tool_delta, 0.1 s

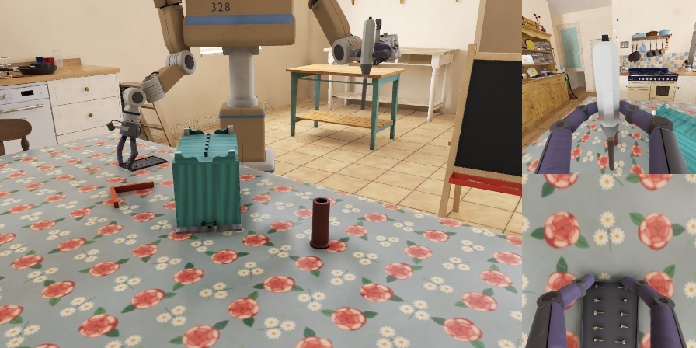R -493 469 1469, -20 96 -20, -71 0 70, 41, tips 0 -30 146, 0 27 146. L 277 85 1166, -43 -1 -90, -90 0 43, 23, tips 0 20 145, 0 -19 146. Base. Camera 494, 0 33 94, 100 1 0

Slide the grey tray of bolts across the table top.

R518500477501501497503t500499500i500502500 L501500499500500500485t500474488i500539478
